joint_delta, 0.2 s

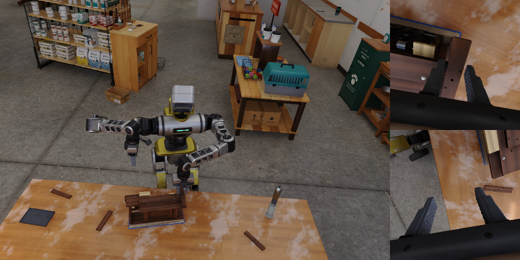R joints 146 73 -114 122 -60 107 -29, 301 -301 301, 0 0 -100, 99 -17 0, 62. L joints 101 0 -96 71 -78 88 -113, 457 -62 173, 0 0 -100, 5 100 0, 32. Torso joints 337. Base. Camera 1472 -316 1346, -78 23 -58, 22 97 8

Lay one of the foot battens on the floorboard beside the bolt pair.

R500500500499500500499500 L498500499500498497499506 B500500500
